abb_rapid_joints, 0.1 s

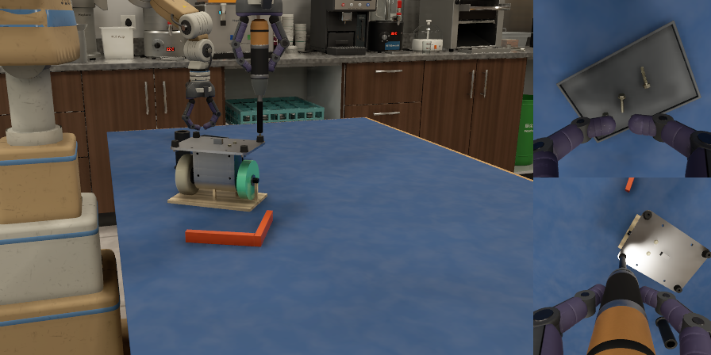R joints 120 27 -131 74 -70 32 -39, 477 -332 1039, 0 1 -100, -99 12 0, 29, tips 0 -23 146, 0 23 146. L joints 84 14 -122 65 -56 8 -16, 450 220 802, 0 -1 -100, 95 32 0, 11, tips 0 14 130, 0 -14 131. Torso joints 548. Base. Camera 157 -1473 1139, 27 92 -27, 96 -28 0
T_ROB_R: MoveAbsJ [119.9,26.7,-131.2,74.1,-70.1,32.0,-39.1], vmax, fine, tool0;
T_ROB_R: g_MoveTo 29.5;
T_ROB_R: Set_thumb [0.0,-23.1,146.0];
T_ROB_R: Set_index [0.0,23.0,145.9];
T_ROB_L: MoveAbsJ [84.4,14.1,-122.1,65.3,-56.3,7.8,-15.7], vmax, fine, tool0;
T_ROB_L: g_MoveTo 10.8;
T_ROB_L: Set_thumb [0.0,13.8,130.3];
T_ROB_L: Set_index [0.0,-13.6,130.5];
Set_torso [547.6];
Set_base [0.0,0.0,0.0];

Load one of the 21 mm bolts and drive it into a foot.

T_ROB_R: MoveAbsJ [120.1,27.1,-131.0,74.5,-70.0,31.8,-39.0], vmax, fine, tool0;
T_ROB_R: g_MoveTo 14.9;
T_ROB_R: Set_thumb [0.0,1.4,135.9];
T_ROB_R: Set_index [0.0,-10.9,129.1];
T_ROB_L: g_MoveTo 10.7;
T_ROB_L: Set_thumb [0.0,14.2,130.2];
T_ROB_L: Set_index [0.0,-13.6,131.2];
